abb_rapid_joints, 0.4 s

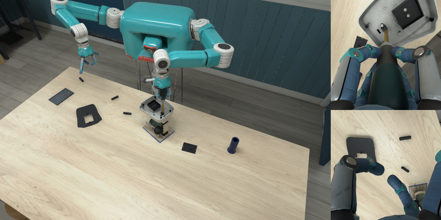R joints 85 92 -77 133 -77 82 148, 327 -330 300, 0 0 -100, 0 100 0, 12, tips 0 -12 111, 96 0 109, 0 13 112, -95 0 109. L joints 86 50 -67 95 -83 96 -46, 471 175 316, -2 0 -100, -34 -94 0, 22, tips 0 20 122, 17 0 122, 0 -16 123, -18 0 123. Torso joints 489. Base. Camera 1230 432 1079, -64 -21 -74, -30 96 -1
T_ROB_R: MoveAbsJ [85.4,92.4,-77.0,133.3,-76.6,81.9,148.3], vmax, fine, tool0;
T_ROB_R: g_MoveTo 11.8;
T_ROB_R: Set_thumb [0.0,-12.4,111.1];
T_ROB_R: Set_index [96.1,0.0,108.7];
T_ROB_R: Set_middle [0.0,12.8,111.6];
T_ROB_R: Set_ring [-95.4,0.0,109.4];
T_ROB_L: MoveAbsJ [86.3,49.9,-66.6,95.3,-83.0,96.2,-46.3], vmax, fine, tool0;
T_ROB_L: g_MoveTo 22.3;
T_ROB_L: Set_thumb [0.0,20.0,122.4];
T_ROB_L: Set_index [17.2,0.0,122.4];
T_ROB_L: Set_middle [0.0,-15.8,122.6];
T_ROB_L: Set_ring [-18.1,0.0,122.7];
Set_torso [488.6];
Set_base [0.0,0.0,0.0];

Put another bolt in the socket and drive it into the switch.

T_ROB_R: g_MoveTo 12.0;
T_ROB_R: Set_thumb [0.0,-12.3,111.1];
T_ROB_R: Set_index [95.7,0.0,108.7];
T_ROB_R: Set_middle [0.0,12.5,111.6];
T_ROB_R: Set_ring [-96.3,0.0,108.5];
T_ROB_L: MoveAbsJ [86.4,49.9,-66.6,95.4,-82.9,96.3,-46.2], vmax, fine, tool0;
T_ROB_L: g_MoveTo 7.7;
T_ROB_L: Set_thumb [2.0,-3.0,109.4];
T_ROB_L: Set_index [-13.8,2.0,101.5];
T_ROB_L: Set_middle [8.0,17.3,97.6];
T_ROB_L: Set_ring [9.9,2.0,104.7];
